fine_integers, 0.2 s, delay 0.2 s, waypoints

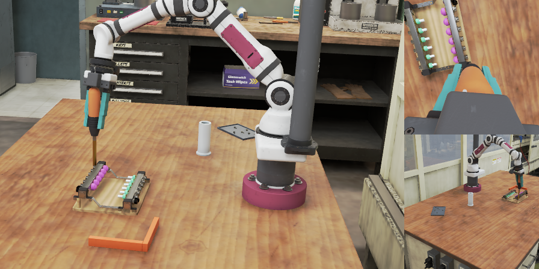R 494 -37 164, 9 27 -96, 94 -34 0, 32. Camera 150 1472 652, 3 -95 -31, -100 -5 5
49385,-3730,16438,-24222,-16929,-3438,3237

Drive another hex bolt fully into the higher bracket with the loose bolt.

49375,-3529,16438,-24296,-16859,-3428,0
